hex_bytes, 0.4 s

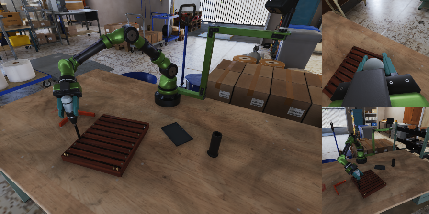R -357 391 555, 20 58 -79, -97 0 -25, 41. Camera 586, 0 54 84, 100 -1 0

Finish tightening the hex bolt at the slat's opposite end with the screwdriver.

83C74F83E76077571FA9F
